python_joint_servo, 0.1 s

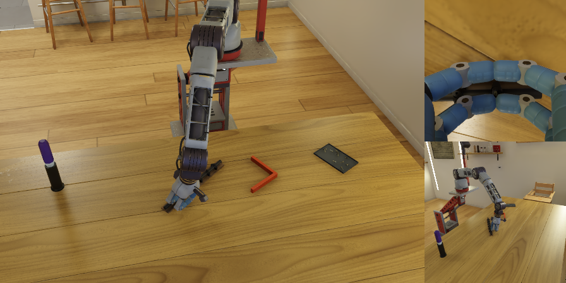R joints 21 77 59 -16 54 43, 822 -293 21, -21 -16 -96, 61 -79 0, 0, tips 18 -6 129, 18 4 129, -18 7 130, -18 -7 130. Torso joints 531. Base. Camera 1802 -410 1125, -74 17 -64, 22 98 1
arm.servo_j([0.361, 1.349, 1.024, -0.288, 0.937, 0.745])
arm.gripper.move(0.000)
arm.move_thumb(0.018, -0.006, 0.129)
arm.move_index(0.018, 0.004, 0.129)
arm.move_middle(-0.018, 0.007, 0.130)
arm.move_ring(-0.018, -0.007, 0.130)
torso.move(0.531)
base.move(0.000, 0.000, 0.000)

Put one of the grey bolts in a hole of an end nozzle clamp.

arm.servo_j([0.361, 1.341, 1.035, -0.288, 0.935, 0.745])
arm.move_thumb(0.018, 0.005, 0.121)
arm.move_index(0.018, -0.013, 0.117)
arm.move_middle(-0.018, -0.011, 0.117)
arm.move_ring(-0.018, 0.011, 0.117)
